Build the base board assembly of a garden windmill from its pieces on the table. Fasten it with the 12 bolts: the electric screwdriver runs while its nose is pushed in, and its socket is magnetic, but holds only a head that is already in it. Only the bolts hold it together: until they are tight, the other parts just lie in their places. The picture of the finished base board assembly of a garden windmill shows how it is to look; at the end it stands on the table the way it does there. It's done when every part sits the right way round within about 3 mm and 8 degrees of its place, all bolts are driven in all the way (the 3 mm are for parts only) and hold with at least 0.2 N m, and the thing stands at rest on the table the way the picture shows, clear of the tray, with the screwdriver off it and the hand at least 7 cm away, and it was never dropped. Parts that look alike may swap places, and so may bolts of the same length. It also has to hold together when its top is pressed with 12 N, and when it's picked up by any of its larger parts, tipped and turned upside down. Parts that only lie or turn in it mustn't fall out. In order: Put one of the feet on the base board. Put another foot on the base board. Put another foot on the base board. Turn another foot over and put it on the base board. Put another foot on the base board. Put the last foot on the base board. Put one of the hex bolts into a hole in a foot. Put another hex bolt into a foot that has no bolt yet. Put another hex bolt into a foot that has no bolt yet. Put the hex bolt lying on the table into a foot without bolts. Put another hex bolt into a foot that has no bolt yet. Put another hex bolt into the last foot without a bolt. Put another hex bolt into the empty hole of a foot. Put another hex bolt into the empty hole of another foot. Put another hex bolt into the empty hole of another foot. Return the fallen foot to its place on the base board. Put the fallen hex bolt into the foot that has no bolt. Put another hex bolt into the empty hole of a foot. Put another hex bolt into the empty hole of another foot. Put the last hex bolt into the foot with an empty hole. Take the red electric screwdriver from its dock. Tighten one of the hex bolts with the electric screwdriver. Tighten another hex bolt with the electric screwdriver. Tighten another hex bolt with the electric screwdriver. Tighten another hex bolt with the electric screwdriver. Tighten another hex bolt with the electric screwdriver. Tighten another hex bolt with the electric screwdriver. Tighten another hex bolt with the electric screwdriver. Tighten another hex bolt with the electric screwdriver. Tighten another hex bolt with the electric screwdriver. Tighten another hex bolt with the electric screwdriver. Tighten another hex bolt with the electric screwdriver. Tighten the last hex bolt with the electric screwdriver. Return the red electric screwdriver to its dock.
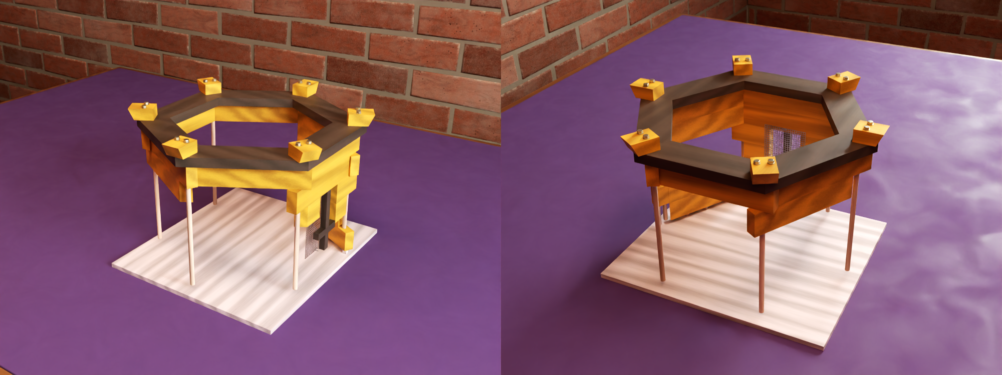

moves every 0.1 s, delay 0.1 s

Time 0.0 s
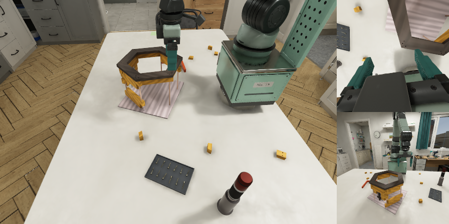C546 R503582392500600500494500600094e557467415

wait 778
R501497498
R504492496499501500500
R511492488498503500500
R521497479498506500500
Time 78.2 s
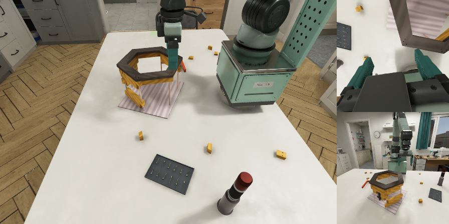C546 R505579390500600498496502600094e560465416

R529504472497507500500
R535510468496506499460
R538515467497506499460
R538518469497506498460
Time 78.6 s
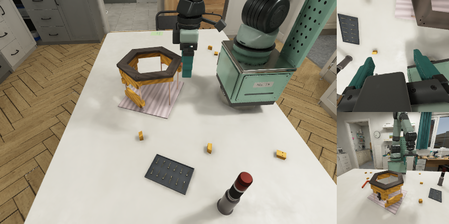C546 R517582378500600494505506600083e564465414

R539519470497506498463
R538518472497506498500
R538519473498505497500
R539520474498505497500
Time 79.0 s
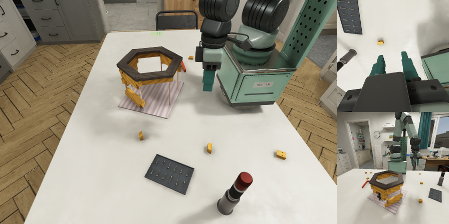C546 R534590365502600490514509599038e564466408

R540521475498505497500
R541523477498505496500
R543524479498505496500
R543523480498505496500
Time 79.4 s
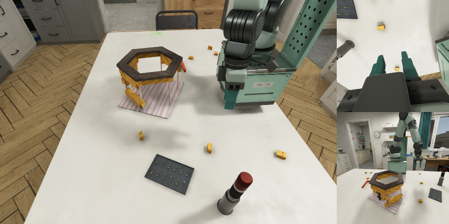C546 R552600354506599488522511597038e563469397

R542523482499505496500
R543524483500505496500
R541524484500505496500
R542524484500505495500
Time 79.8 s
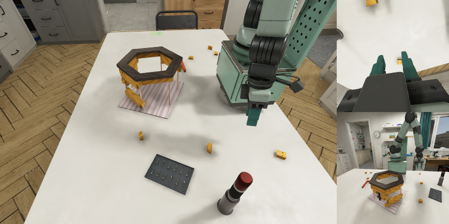C546 R571611346511599487530510595038e564475383

R542525486500505495500
R543528487501505495500
R540528489501505495500
R537527491501505495500
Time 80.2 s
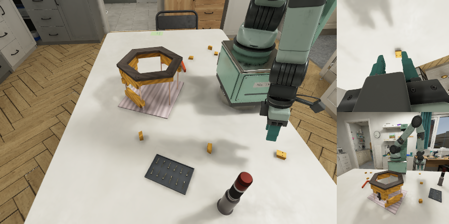C546 R589623340517598487538506592038e566485368

R531524492501505495500
R524521494502504496500
R516516496502503497500
R510513498
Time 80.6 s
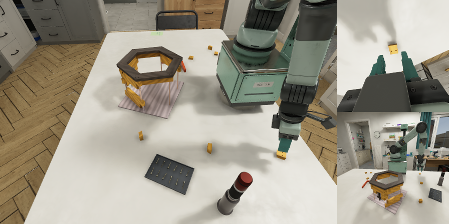C546 R601633337522597488545501589038e567497357

R505508499
hold
hold
hold
hold
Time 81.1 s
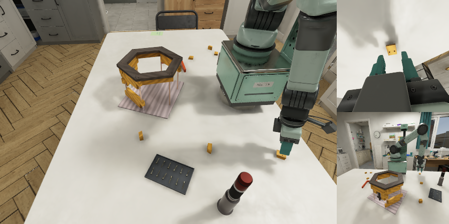C546 R603636336523597488545500589038e567501354

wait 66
R500504499
R501510498
R502515498
R503518498
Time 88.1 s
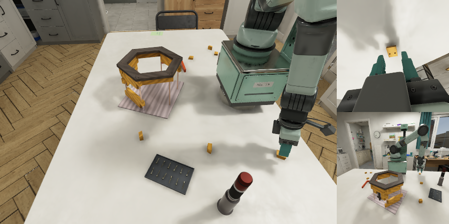C546 R604639336523597488545500589038e566504353

R503518498
R503514498
R502508499
hold
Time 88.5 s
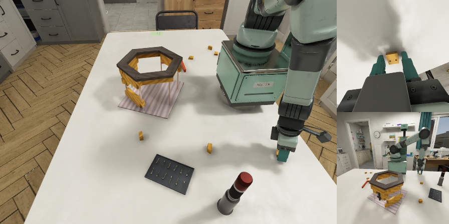C546 R605646335523597488545500589038e565511348

hold
R500500500500500500462
hold
hold
hold
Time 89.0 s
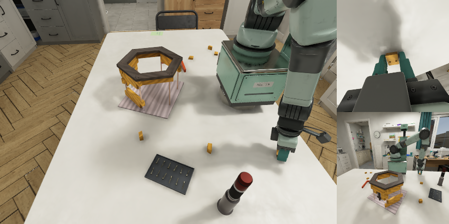C546 R605646335523597488545500589024e565512348

hold
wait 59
R499495500
R499488500
R495480499500499500500
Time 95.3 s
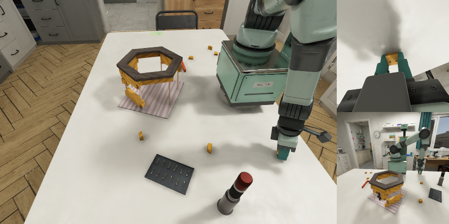C546 R605644335523597488545500589024e565511348

R488472498500498501500
R477467498501498501500
R466465500501497501500
R460467504501496501500
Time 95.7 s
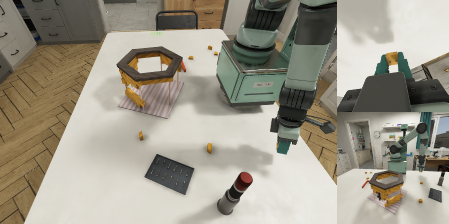C546 R597632334522597489543500590024e567499356

R458470507501496501500
R457473511501496501500
R458474515501496501500
R458475519500496501500
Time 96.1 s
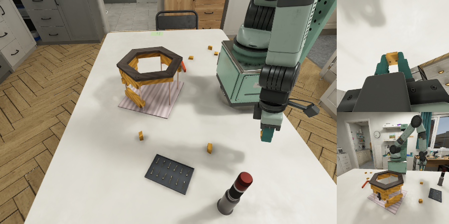C546 R579618339521597491537500593024e562486369

R461477521500496501500
R461477523501496501500
R460476524501496501500
R460477524500496501500e492486533
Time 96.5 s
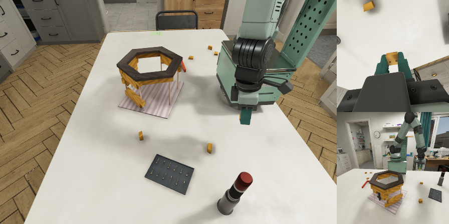C546 R559606350520598493531501595024e557475388

R461479524500495501500
R460479524501495501500
R459480522501495501500
R458481521500495500500
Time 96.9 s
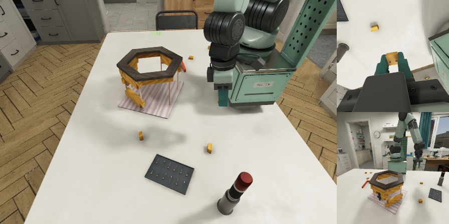C546 R544598359520598494525501597024e556472397

R457482520500495500500
R455483519501496501500
R454485518501496501500
R454487516500495500500
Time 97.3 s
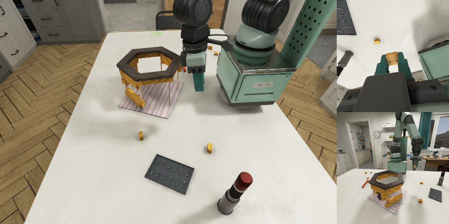C546 R524590368520598496518501598024e553470405

R453486517500495500500
R454487516500495500500
R452490517500495500500
R451492519500496500500
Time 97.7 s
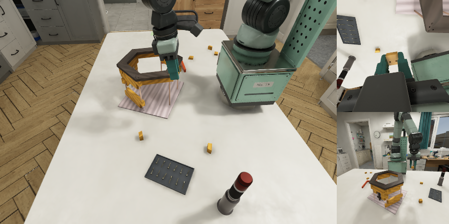C546 R503584376520598497510501600024e546473408

R452492521501496500500
R454493523501495500500
R456493524500495500500
R457495526500495500500
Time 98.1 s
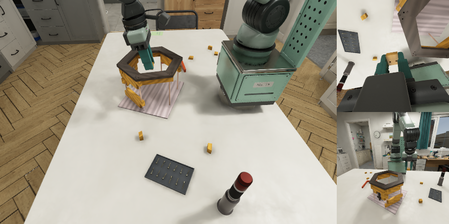C546 R483581386521598499503500600024e535479411

R457497529500495500500
R459499531500495500500
R461500534500494499500
R463504536500494499500
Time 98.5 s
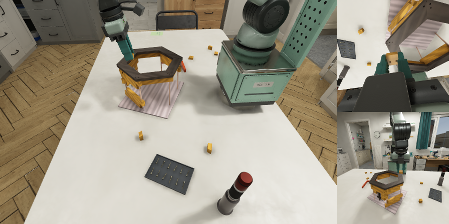C546 R464579399521598501495500600024e525487415

R465509538501494499500
R472515535501493498500
R479522531500493498500
R485526522500495499500
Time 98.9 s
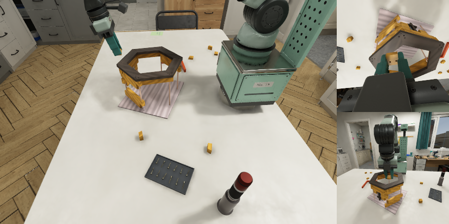C546 R450586417525597504483500599024e511502423

R492526511500497500500
R497522505
R500516502
R500509500
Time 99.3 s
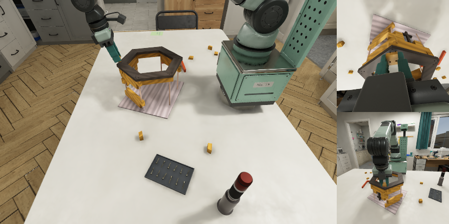C546 R448595420525597504480501598024e508507424

hold
hold
hold
hold
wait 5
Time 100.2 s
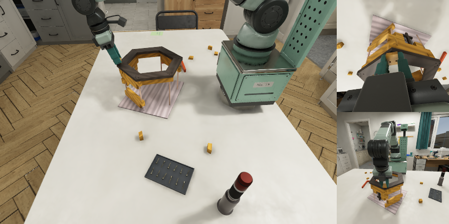C546 R447596420524597504481500598024e508508424

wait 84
R500501500
R501502500500500499500
R502503500
R501502500
R500502501
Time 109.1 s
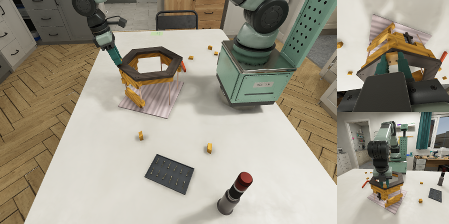C546 R448597420525597504481501598024e508508424

R499502501
R500502500
hold
R500501500
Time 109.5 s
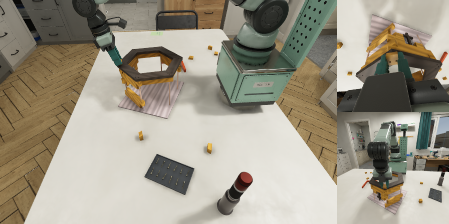C546 R448598420525597504481501598024e507509424

hold
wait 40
R500500500500501500514
R500500500500501500509
hold
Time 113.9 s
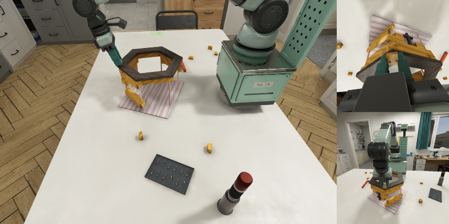C546 R448598420525597504481501598033e507509424

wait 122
R500499500
R499493499
R499485500
R499474502
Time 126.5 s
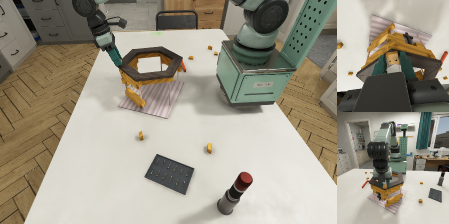C546 R448597420525597504481501598033e508508424

R500467507501501500500
R507470521502504500500
R515477536502507499500
R521486543501507499500
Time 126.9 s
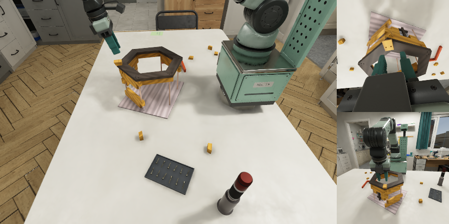C546 R449584425525597505484499599033e511502426

R523493545501506499514
R526498545501506499500
R528501544501505499500
R530503541501505500500
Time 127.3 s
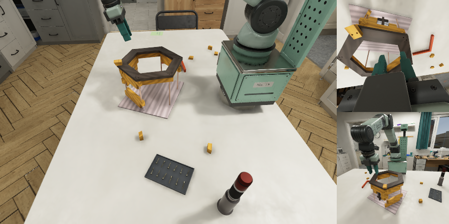C546 R459581444527596504494498600034e518493434

R532505542501505500500
R534507541501504499500
R535508538501504499500
R536509538500504499500
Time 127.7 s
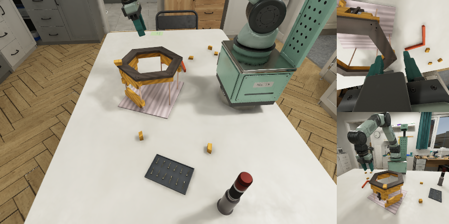C546 R475583464528596503502496600047e527485443

R536509536500504499500
R538511535500504499500
R537512533500504500500
R539514532500504500500
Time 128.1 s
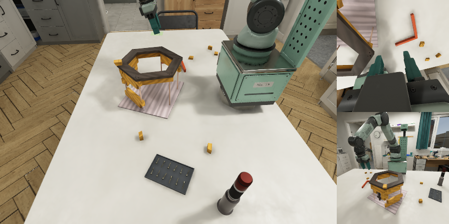C546 R490587478529596501507496600047e532483448

R541514530500503500500
R541514530500503500500
R540514531500503500500
R538515531500503499500
